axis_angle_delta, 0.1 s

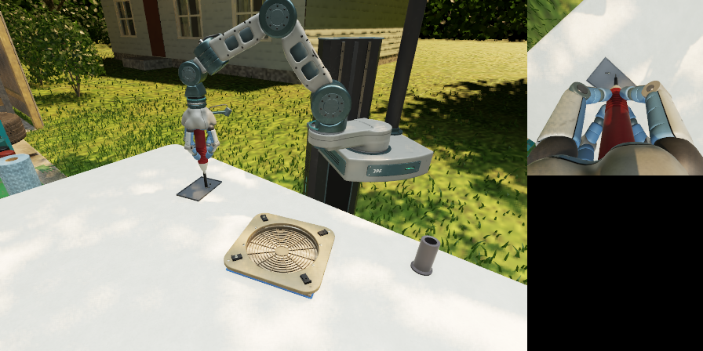R -33 -550 144, -1 0 -100, 79 -61 -1, 27, tips 0 -20 156, 24 0 156, 0 26 156, -23 0 157. Base. Camera 879 -498 523, -87 15 -47, 17 98 0

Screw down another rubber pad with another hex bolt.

position: 0.0 -0.1 0.0; rotation: -0.01 -0.01 -1.00 1.0; gripper: 1.2; thumb: 0.1 2.1 -1.1; index: -3.9 0.1 -2.7; middle: 0.3 -3.9 -2.7; ring: 3.8 0.1 -2.5
base: 0.0 0.0 0.0
